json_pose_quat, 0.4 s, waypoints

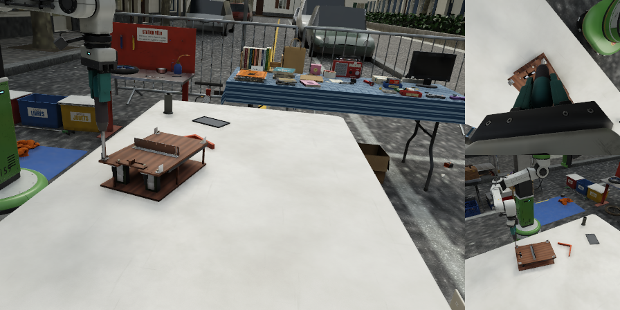R 599 -389 1024, 0 0 -100, -80 60 0, 32. Base. Camera 1051 -1331 1266, -9 93 -36, 99 13 7
{"arm": {"position": [0.599, -0.389, 1.024], "rotation": [0.001, 0.448, -0.894, 0.001], "gripper": 0.032}, "base": [0.000, 0.000, 0.000]}

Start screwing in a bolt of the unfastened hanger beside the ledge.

{"arm": {"position": [0.600, -0.391, 1.025], "rotation": [0.000, 0.573, -0.820, 0.000], "gripper": 0.000}}
